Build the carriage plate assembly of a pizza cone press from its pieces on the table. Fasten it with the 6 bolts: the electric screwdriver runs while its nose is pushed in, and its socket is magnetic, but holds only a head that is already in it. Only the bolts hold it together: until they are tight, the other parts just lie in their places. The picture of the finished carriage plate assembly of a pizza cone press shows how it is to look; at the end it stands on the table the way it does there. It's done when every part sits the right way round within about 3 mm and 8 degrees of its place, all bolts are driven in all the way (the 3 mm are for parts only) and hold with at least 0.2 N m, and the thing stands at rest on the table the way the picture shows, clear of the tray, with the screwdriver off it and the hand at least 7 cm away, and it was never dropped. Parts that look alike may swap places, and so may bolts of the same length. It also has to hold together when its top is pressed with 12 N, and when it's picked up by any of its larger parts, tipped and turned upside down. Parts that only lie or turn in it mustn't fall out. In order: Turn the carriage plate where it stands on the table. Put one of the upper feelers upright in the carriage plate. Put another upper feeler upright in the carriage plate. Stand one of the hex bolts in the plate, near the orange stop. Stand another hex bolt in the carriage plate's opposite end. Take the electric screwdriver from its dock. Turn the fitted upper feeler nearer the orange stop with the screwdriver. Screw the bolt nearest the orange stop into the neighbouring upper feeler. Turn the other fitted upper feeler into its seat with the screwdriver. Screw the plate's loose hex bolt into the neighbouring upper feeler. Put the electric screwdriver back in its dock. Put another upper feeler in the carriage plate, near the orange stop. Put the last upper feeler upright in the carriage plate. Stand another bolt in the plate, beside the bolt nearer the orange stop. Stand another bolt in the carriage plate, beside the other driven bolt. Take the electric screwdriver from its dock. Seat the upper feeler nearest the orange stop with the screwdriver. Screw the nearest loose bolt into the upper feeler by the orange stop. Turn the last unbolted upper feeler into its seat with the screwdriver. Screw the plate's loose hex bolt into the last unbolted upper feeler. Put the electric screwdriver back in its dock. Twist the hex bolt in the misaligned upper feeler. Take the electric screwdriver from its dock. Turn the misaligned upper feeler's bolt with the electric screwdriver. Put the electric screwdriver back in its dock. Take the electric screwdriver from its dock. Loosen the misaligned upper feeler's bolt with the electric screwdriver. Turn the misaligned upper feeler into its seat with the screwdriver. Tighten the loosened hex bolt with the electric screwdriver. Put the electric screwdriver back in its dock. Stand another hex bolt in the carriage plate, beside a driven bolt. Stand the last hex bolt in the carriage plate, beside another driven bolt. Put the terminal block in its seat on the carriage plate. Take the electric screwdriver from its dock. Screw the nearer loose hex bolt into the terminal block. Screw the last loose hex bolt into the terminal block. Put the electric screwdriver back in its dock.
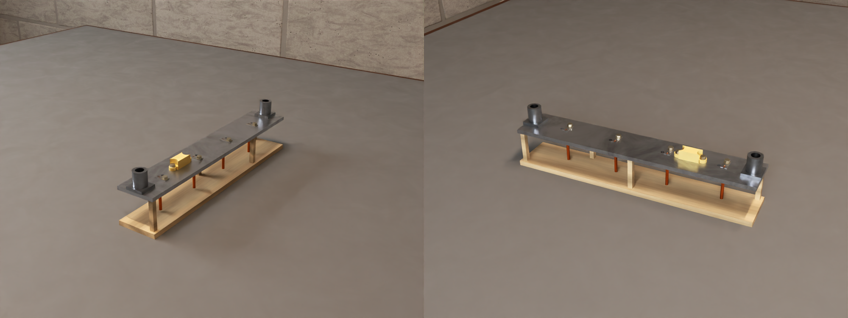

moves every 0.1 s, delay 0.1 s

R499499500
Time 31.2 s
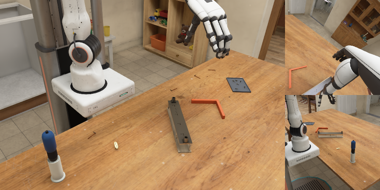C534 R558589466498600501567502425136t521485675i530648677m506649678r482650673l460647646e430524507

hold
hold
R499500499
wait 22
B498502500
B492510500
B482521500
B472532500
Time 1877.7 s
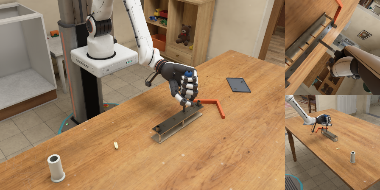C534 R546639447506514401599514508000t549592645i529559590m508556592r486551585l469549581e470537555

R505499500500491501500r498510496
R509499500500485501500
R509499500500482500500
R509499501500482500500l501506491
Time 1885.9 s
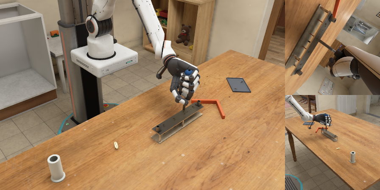C534 R538638449468517407594516470000t549592645i530560590m508555591r486551585l469549581e475537561

R493498504500515500500
R493498505500514500500
R494497505500514499500
R495497505500515499500
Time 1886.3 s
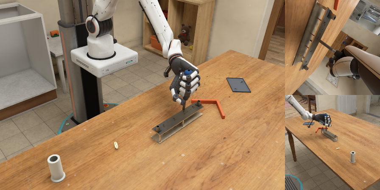C534 R534638451449517416586516451000t549592645i529560590m508555591r486551584l469549580e480539562

R495497505500515500500
R496498506500515500500r499511496
R496498506500515500500l501507491
R496498507500514500500
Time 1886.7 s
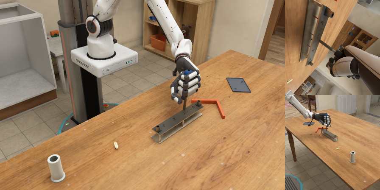C534 R531638454432517429573516434000t549592645i529560590m508555591r487551584l469549580e486542562

R496498507500514499500
R496498507500515500500
R497498506500515500500l500506491
R497498506500514500500r498511496
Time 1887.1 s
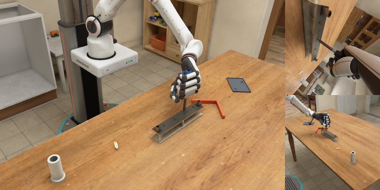C534 R528638457418517445558517420000t549592645i529560590m508555591r487551584l469549581e492547561

R497498507499514500500
R498498508499515500500
R498497508500515500500
R498497507500514499500
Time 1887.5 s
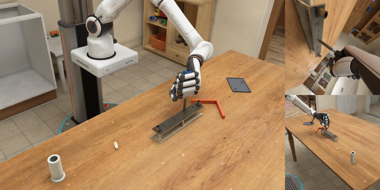C534 R526638462409517463539517410000t549592645i529560590m508555591r486551585l469549581e497553559

R498498507500514499500
R498498507500515500500
R498498507499514500500
R499497506499513500500
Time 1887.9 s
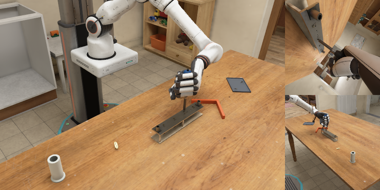C534 R525638466403518483520517404000t549592645i529560590m508555591r486551585l469549581e502560556

R500497504500510500500
R500498502500507500500
R499498501
Rm499512497
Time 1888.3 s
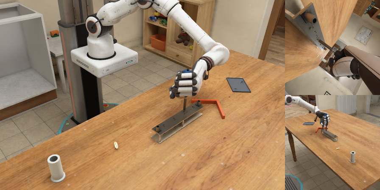C534 R525638468402517496507517402000t549592645i529560590m508555591r486551585l469549581e505566553

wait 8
Rm500511497
hold
hold
hold
Ri500499495
Rl500506492
hold
hold
hold
hold
R500500501498501500500
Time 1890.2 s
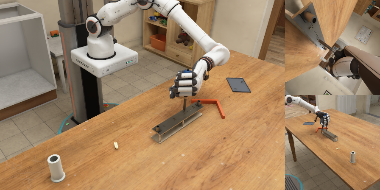C534 R525638468402517496507517402000t549592645i529559590m508555592r486551585l468549581e505567553

R500501501497502501500m499511496
hold
hold
R499498501i499500495r498510496l500506491
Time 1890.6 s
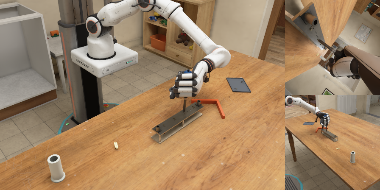C534 R525638469401515497505515401000t549592645i529559590m508555591r486551585l468549581e507569553

hold
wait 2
R498499500500499499500
R498500500
hold
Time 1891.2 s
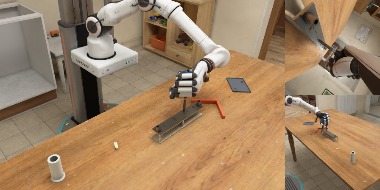C534 R525639469401515497506515401000t549592645i529559590m508555591r486551585l468549581e507568553

R499500500
hold
R499500500
R499500501
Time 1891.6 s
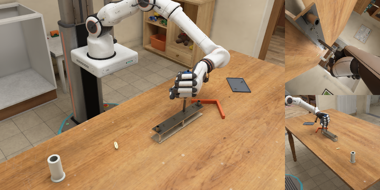C534 R525639469401515496506515401000t549592645i529559590m508555591r486551585l468549581e507569553

hold
R499499501l501506490
hold
R498500501i500500496
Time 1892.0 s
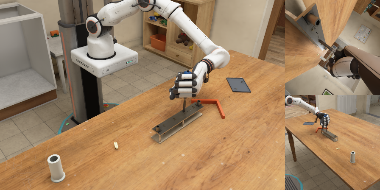C534 R525639469401515497506515401000t549592645i529559590m508555591r486551585l468549581e507569553

R498500500
Rr499510496
R498499499501500500500
hold
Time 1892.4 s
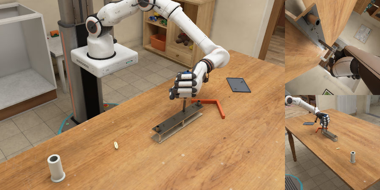C534 R525640469401516496506515401000t549592645i529559590m508555591r486551585l469549580e507568553

R499500500
R499499501
R499499500500498500500
R499499498500495500500
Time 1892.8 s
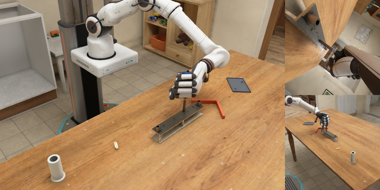C534 R525640469401516497506515401000t549592645i529559590m508555591r486551585l469548580e506568553

R498499497500493500500
R499499496500493500500l500507491
R499499496500493500500m500512497
R499499497500493500500
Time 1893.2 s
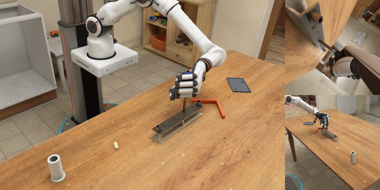C534 R525639467402515488514515402000t549592645i529559590m508555591r486551585l469549580e505565554

R498499497500493499500
R498499497500493499500i500500495
R499499497500495500500
hold
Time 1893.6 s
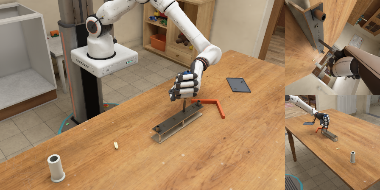C534 R525639465404516477525515404000t549592645i530560590m508555591r486551585l469549581e503561556

R499499500
hold
Ri499500495
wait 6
Rm499511496
hold
hold
R499499499500498500500
R499499496500491499500
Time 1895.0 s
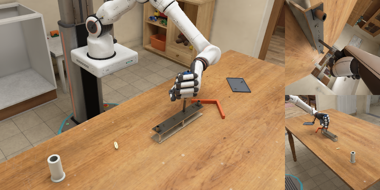C534 R525639464404515476526515405000t549592645i529559590m508555591r486551585l469549581e502560556

R499499493499486499500
R500498492499484500500
R501498491500483500500
R501499491500483499500
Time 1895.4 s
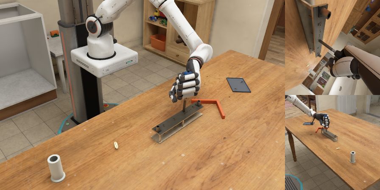C534 R526639460411515457545515412000t549592645i529559590m508555591r486551585l469549581e498554559

R502499491500482499500
R502499491500482499500
R502499492500483499500
R503498492500483499500m499512497
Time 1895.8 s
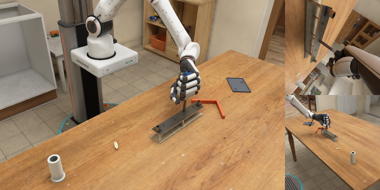C534 R529639456423515438563515424000t549592645i529559590m508555591r486551585l469549581e492547561

R504498492500483499500
R504499493500483499500
R505499493501483499500
R505499493501483499500l500506491
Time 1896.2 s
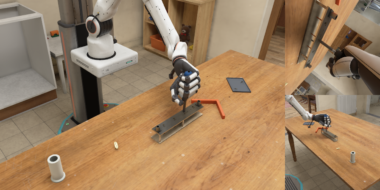C534 R533639452443515419582515445000t549592645i529559590m508555591r486551585l469549581e485542562

R506498494500483499500
R506498495500483499500
R506499495500482499500
R507499495500482499500
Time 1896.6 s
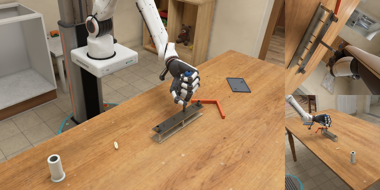C534 R538639449465514407593515467000t549592645i529559590m508555591r486551585l468549581e479539561

R507500496501483499500
R507499497501483500500i500501496
R507499497500483500500
R508499498500483499500r498510496
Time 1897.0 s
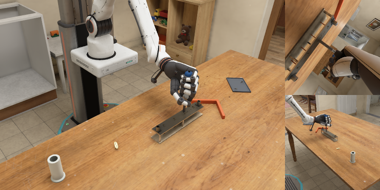C534 R543639448489514402598515491000t549592645i529560590m507555592r486551585l468549581e473537559

R507499498501484499500
R504499499501490499500
R500499500
R499499500500499500500
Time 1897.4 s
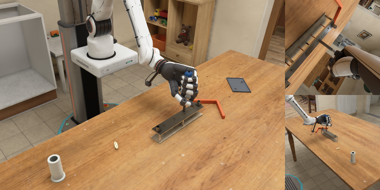C534 R546639448507515401599514509000t549592645i529560590m507555592r486551585l468549581e469537555

Rm500511496
hold
hold
R503499501500495500500i500500495
R507499501500488500500l501507491
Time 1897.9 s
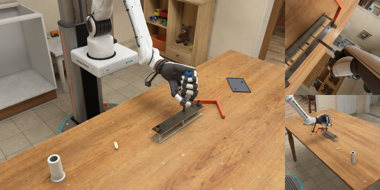C534 R546639447507515401599514509000t549592645i529560590m508555591r486551585l468548581e469537555

R509499501501484500500
R509499502501483500500
R509499502500482500500
R509499503500482500500
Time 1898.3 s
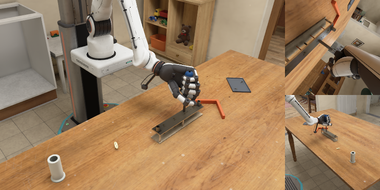C534 R551639448528515405594515530000t549592645i530559590m508555591r486551585l469549581e467538551

R509499503501482499500
R509499504501482499500
R508499505501482500500i499500496l500506491
R508498505501482500500
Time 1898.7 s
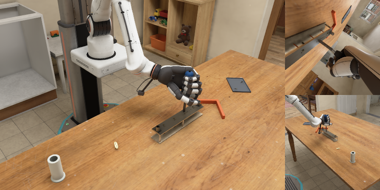C534 R556639450552515416583515554000t549592645i530559590m508555591r486551585l469549581e465542545

R508499505501483500500
R508499506501483499500
R507499507501483500500
R507499508500483500500
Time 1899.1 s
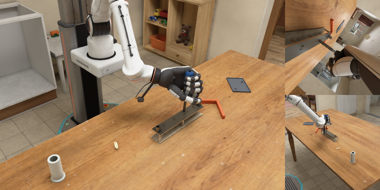C534 R561639454572515433566515574000t549592645i529559590m508555591r486551585l469549581e464547538

R506499508500483500500
R506499508501482500500r499511496
R505499508501483499500m499512497
R505499509501483499500
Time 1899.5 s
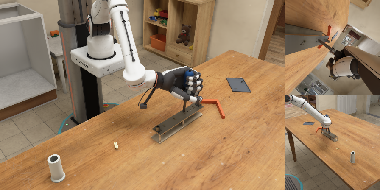C534 R564639458588515454543516589000t549592645i529559590m508555591r486551585l469549581e465554531

R505499510500483500500
R504499510500483500500
R503498510501483500500
R503498510501483500500
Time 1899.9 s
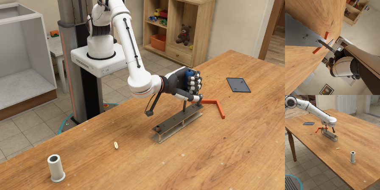C534 R566639464597515479519516597000t549592645i529559590m508555591r486551585l469549581e468564524

R503499510500483499500
R502499511500483500500i500501495
R501499508500488500500
hold
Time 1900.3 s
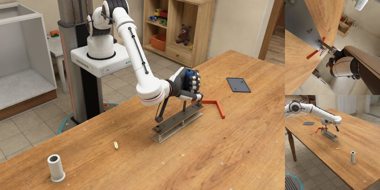C534 R567639469599515505492516598000t549592645i529559590m508555591r486551585l469549581e472576518

hold
hold
hold
hold
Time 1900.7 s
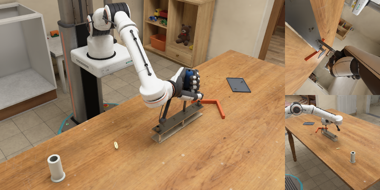C534 R567639470598515510488516598000t549592645i529560590m508555591r486551585l469549581e473579518

hold
Ri499500495
hold
hold
R499499501
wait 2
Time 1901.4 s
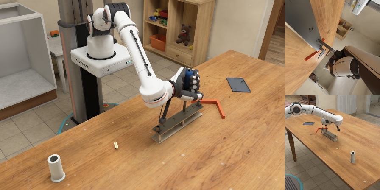C534 R567639470598515510488516598000t549592645i529559590m508555591r486551585l469549581e473578518

R500499501i500500495
hold
Rr498510496
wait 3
R499498501
R499496500
R498494499501501500500
R498494497501506501500
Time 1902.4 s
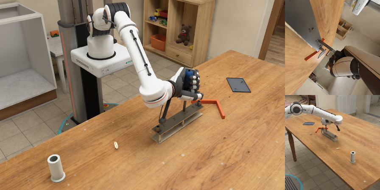C534 R567639470599514510488516598000t549592645i529559590m508555591r486551585l469549581e473578518

R498496495500512502500
R498497494500515502500
R498497492500515502500
R497498492499515502500
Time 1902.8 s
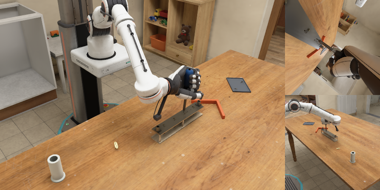C534 R567638467599515495503515599000t549592645i529559590m508555591r486551585l469549581e470570521

R497497492499515502500
R497498493500515502500
R496498494500515502500
R495499494500514502500
